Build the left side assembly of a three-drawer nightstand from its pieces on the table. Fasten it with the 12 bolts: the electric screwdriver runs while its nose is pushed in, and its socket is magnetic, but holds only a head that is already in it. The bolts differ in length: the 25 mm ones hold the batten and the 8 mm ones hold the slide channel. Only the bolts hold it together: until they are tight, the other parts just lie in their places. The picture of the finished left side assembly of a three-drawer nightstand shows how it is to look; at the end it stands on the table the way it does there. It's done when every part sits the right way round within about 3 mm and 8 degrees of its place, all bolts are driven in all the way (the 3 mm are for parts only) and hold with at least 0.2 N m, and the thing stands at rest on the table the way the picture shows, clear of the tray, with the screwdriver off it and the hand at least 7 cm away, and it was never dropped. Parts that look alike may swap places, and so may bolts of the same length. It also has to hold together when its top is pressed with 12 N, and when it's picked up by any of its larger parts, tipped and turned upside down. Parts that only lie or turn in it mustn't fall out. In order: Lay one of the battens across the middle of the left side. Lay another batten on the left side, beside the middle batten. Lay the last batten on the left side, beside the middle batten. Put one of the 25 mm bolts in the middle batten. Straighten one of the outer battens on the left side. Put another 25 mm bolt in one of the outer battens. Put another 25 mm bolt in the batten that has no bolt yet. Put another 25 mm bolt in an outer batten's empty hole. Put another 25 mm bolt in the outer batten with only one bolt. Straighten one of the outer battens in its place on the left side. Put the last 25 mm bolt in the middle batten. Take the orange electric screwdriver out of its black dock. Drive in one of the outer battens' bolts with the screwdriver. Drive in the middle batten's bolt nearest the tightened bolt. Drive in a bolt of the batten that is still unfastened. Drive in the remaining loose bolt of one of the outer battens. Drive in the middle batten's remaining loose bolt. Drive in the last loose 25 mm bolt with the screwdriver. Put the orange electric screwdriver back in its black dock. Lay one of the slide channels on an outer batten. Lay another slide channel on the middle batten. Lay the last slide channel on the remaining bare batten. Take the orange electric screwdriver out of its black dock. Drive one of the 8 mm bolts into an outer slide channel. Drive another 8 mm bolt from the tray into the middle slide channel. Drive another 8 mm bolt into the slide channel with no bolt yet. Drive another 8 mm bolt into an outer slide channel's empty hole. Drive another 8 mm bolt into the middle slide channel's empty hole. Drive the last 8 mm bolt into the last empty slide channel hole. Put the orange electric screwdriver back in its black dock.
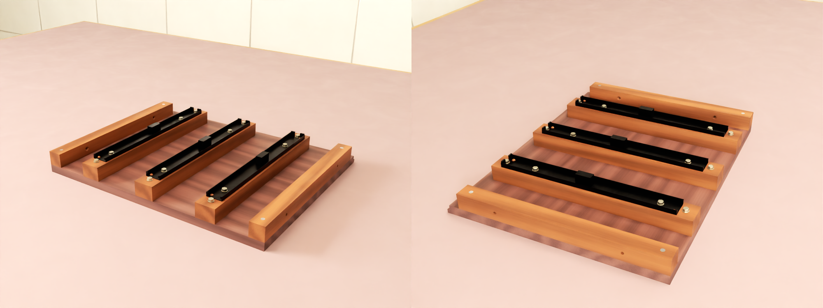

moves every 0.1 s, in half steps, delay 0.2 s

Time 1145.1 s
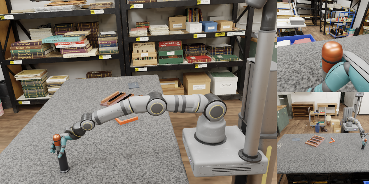C522 R391658476457577452429504570055t513500604i518567605m503568605e508608486

Ri500495500m500495500
Ri500495500m500495500
Ri500495500m500495500
Ri500495500m500495500
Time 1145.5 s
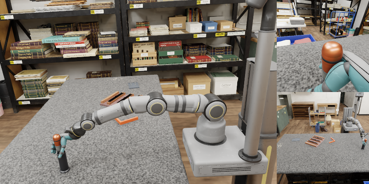C522 R391658476458577452429504570050t513499604i518561605m503562605e508608486

Ri500495500m500495500
Ri500495500m500495500
Ri500495500m500495500
Ri500495500m501500500
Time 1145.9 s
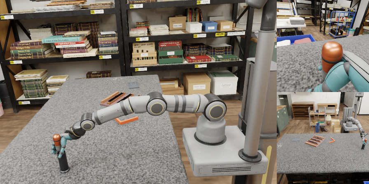C522 R391658476458577452429504570043t513499604i518555605m503556605e508608486

Ri500495500m500501500
Ri500495500
Ri500494500
Ri500494500
